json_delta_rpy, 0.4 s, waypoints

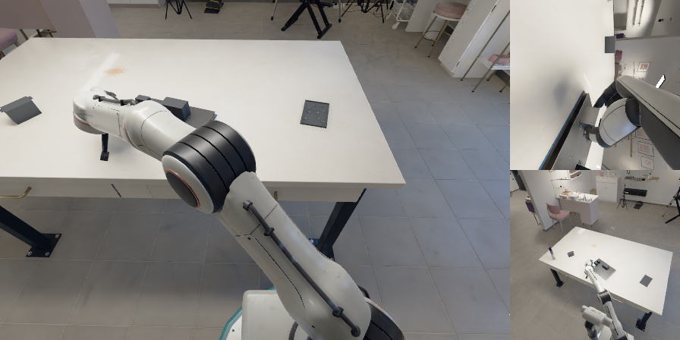R 703 598 48, 71 -24 -66, 32 95 0, 24, tips 21 35 176, 22 97 178, 9 64 89, -14 61 80, -31 59 72. Base. Head 0 50. Camera 18 159 592, 64 0 -77, 0 -100 0

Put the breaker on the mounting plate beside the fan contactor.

{"arm": {"position": {"x": 0.0, "y": -0.2, "z": -1.3}, "rotation": {"roll": 0.0, "pitch": 0.1, "yaw": 0.0}, "grip": 0.19, "thumb": {"thumb_x": -0.3, "thumb_y": -1.1, "thumb_z": 0.1}, "index": {"index_x": -0.2, "index_y": 1.0, "index_z": 0.0}, "middle": {"middle_x": 0.0, "middle_y": 0.1, "middle_z": 0.0}, "ring": {"ring_x": -0.2, "ring_y": 0.4, "ring_z": -0.2}, "little": {"little_x": 0.5, "little_y": 0.0, "little_z": 0.0}}, "base": {"forward": 0.0, "left": -0.1, "turn_left": 0.0}}
